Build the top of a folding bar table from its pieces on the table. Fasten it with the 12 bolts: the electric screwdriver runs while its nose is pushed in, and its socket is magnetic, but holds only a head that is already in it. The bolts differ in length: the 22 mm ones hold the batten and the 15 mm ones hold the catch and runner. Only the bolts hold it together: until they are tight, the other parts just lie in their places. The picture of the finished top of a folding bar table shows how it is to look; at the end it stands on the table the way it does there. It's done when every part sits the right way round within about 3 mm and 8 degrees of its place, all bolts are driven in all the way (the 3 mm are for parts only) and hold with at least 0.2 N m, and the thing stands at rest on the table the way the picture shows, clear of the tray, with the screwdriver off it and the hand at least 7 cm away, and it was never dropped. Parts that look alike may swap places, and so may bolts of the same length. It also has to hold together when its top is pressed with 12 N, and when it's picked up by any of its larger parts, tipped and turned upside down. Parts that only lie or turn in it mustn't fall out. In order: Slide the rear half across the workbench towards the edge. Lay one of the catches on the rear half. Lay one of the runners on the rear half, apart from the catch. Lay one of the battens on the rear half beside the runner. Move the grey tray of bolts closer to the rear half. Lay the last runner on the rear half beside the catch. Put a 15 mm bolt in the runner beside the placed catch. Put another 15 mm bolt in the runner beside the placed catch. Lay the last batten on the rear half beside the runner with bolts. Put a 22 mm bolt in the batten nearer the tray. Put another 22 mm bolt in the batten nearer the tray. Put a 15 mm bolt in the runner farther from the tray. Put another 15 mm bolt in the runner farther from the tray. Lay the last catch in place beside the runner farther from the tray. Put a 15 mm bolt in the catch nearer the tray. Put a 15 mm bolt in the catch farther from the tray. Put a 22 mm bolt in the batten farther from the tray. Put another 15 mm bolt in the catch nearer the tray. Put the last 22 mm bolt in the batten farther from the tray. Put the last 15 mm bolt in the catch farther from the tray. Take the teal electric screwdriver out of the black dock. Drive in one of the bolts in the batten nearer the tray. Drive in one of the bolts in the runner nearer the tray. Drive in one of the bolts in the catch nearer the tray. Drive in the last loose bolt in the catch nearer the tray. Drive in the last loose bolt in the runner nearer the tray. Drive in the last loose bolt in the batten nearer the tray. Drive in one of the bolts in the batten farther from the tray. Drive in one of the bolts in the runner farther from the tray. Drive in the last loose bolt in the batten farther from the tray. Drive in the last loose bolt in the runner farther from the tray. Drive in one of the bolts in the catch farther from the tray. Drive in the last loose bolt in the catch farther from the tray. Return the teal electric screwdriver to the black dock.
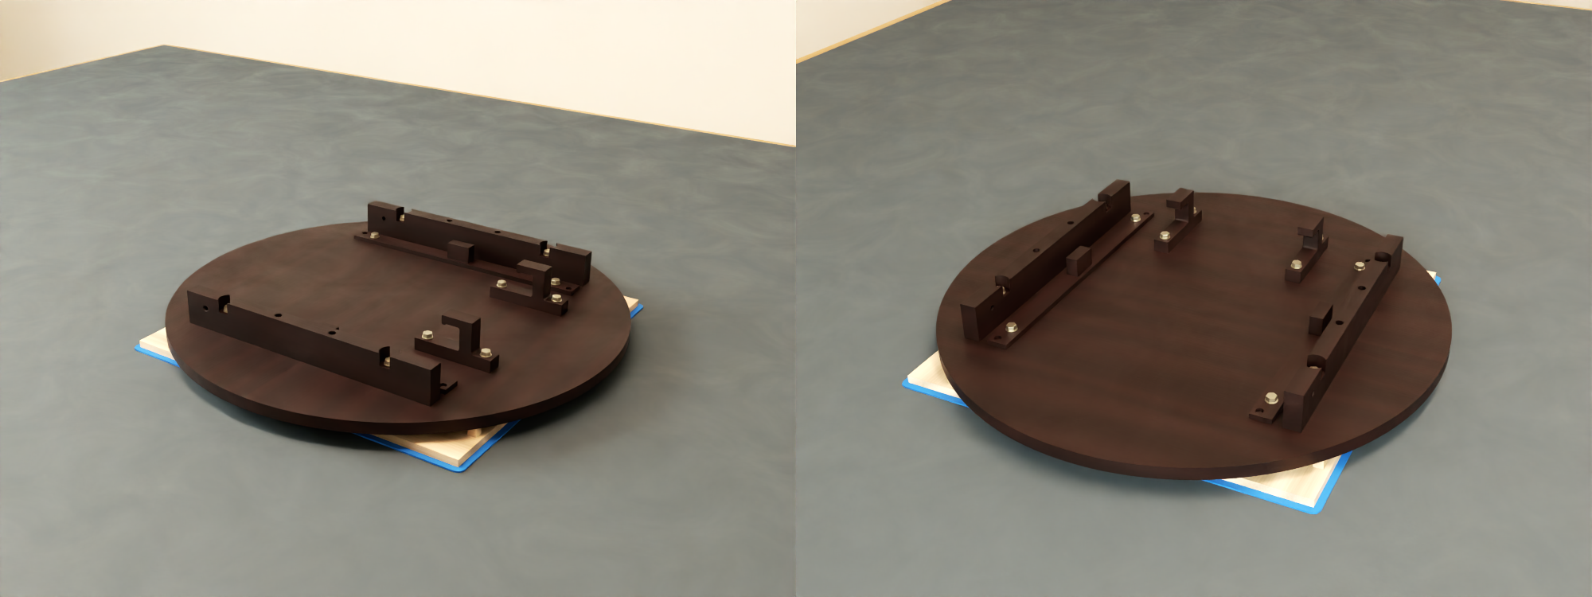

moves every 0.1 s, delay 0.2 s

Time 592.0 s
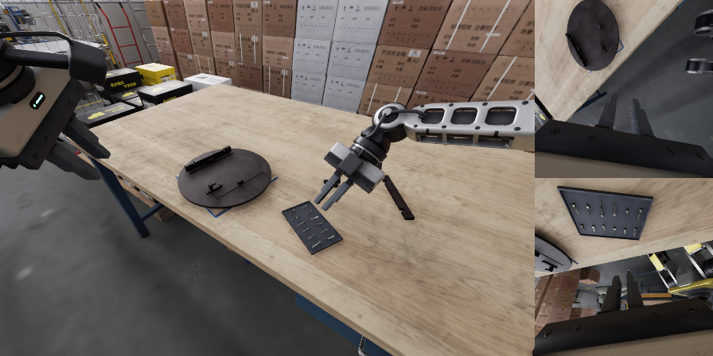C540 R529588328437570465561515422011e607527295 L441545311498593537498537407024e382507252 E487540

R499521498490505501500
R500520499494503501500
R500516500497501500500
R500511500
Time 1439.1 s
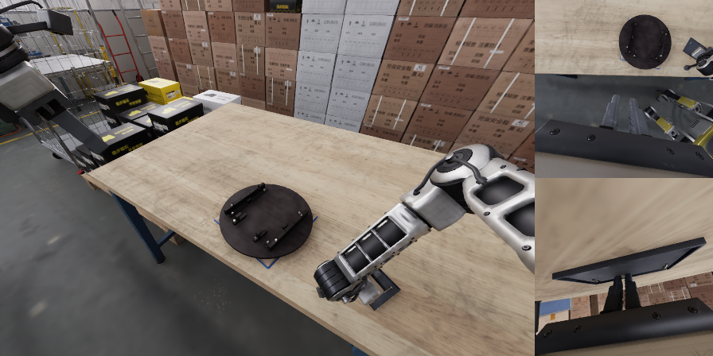C540 R573638317571560536455500589006e580550311 L432546326523594524573500431017e381514255 E487540

R486478505496500511500e527484491
R482480509495501514500
R477486511495501516500
R471491513494501517500
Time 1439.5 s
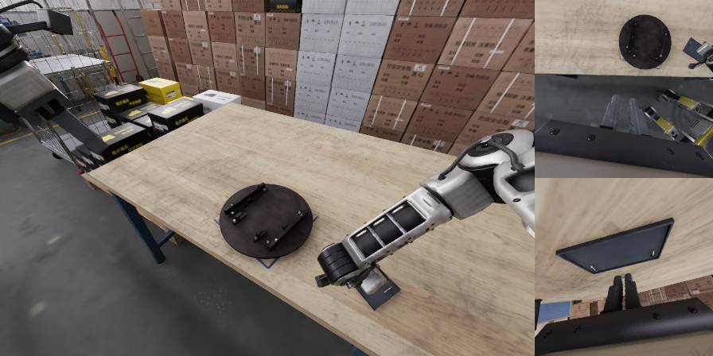C540 R568629319562571532456498590006e590542308 L432546326523594524573500431017e381514255 E487540

R468494514494500517500
R467495516494500517500
R467496515494501517500
R467496516493501516500
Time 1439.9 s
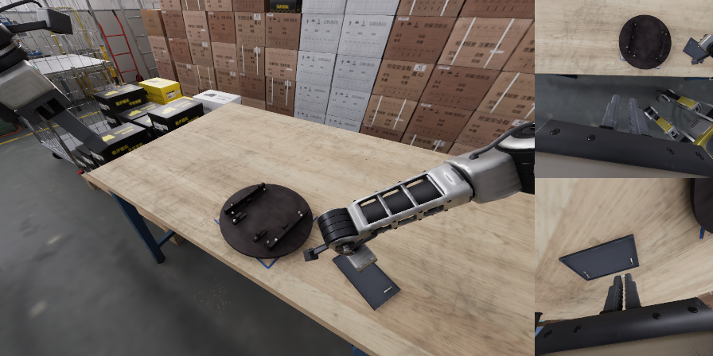C540 R555625325542587525457495590006e593538307 L432546326523594524573500431017e381514255 E487540

R468496516493501516500
R468496515494501517500
R469496513494501517500
R469496513493501517500
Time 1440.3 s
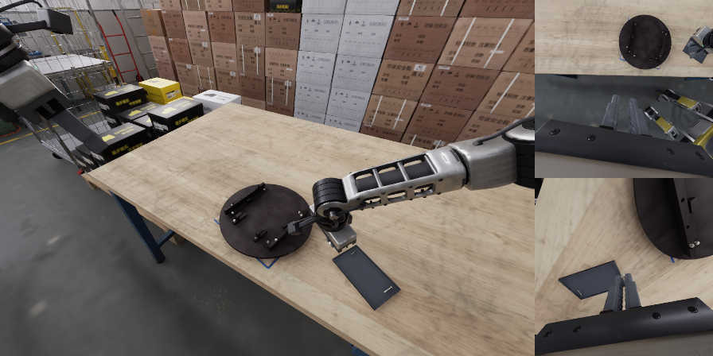C540 R541623332520597515461494592006e592537307 L432546326523594524573500431017e382514255 E487540

R468496513493501516500
R468497513493501516500
R468497514493501516500
R468499515492501516500
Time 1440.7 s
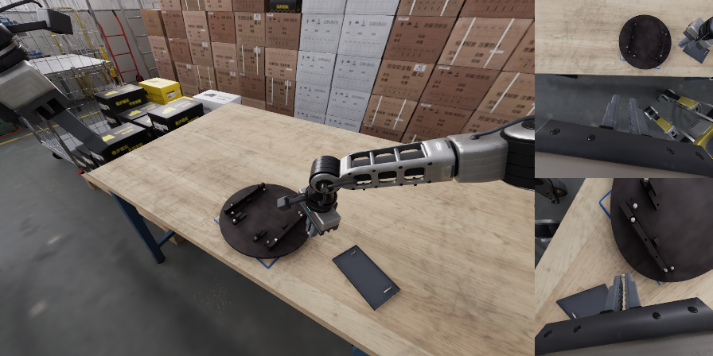C540 R527621338496600505464493593006e590539308 L432546326523594524573500431017e381514255 E487540

R467501516492501516500
R467505515493501516500
R470508513493501516500
R475512510494501514500
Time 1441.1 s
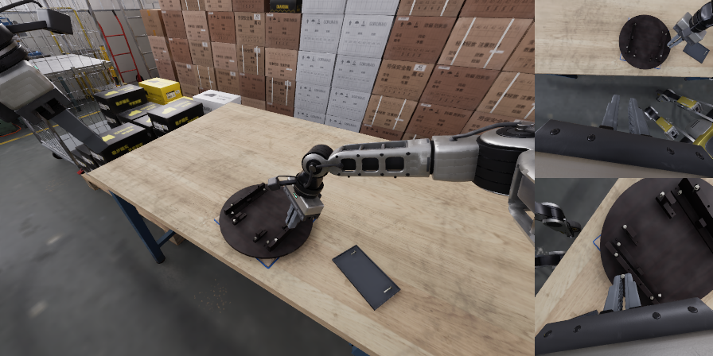C540 R513621345472596494467496594006e584545310 L432546326523594524573500431017e381514255 E487540

R483516507496501510500
R489516504497500506500
R494513502
R498509501
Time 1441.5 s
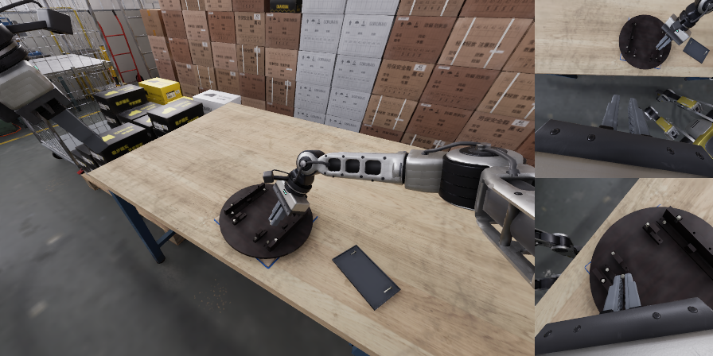C540 R504627349455588487468498595006e578553311 L432546326523594524573500431017e381514255 E487540

R499504500
hold
R500500500
hold
